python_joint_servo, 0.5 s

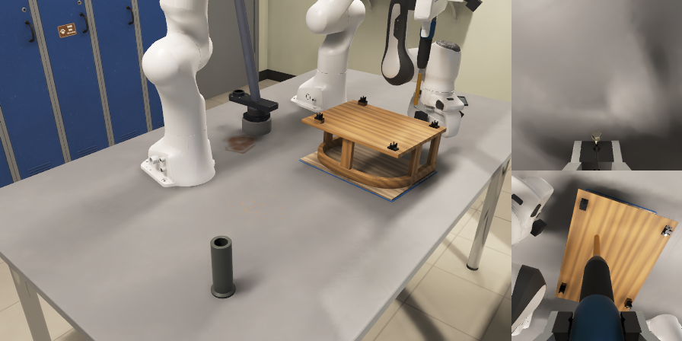R joints 25 9 20 99 -4 72 35, 506 58 390, 1 0 -100, 18 -98 0, 34. L joints 7 22 7 145 0 14 -108, 494 240 37, -1 -5 -100, 85 -52 1, 2. Camera 939 -1093 620, -58 67 -47, 76 65 0
right.servo_j([0.440, 0.166, 0.341, 1.720, -0.064, 1.257, 0.614])
right.gripper.move(0.034)
left.servo_j([0.121, 0.377, 0.127, 2.531, 0.001, 0.238, -1.878])
left.gripper.move(0.002)

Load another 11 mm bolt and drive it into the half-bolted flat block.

right.servo_j([0.441, 0.166, 0.341, 1.718, -0.064, 1.260, 0.614])
right.gripper.move(0.000)
left.servo_j([-0.094, 0.323, 0.351, 2.488, 0.544, 0.411, -1.706])
left.gripper.move(0.000)
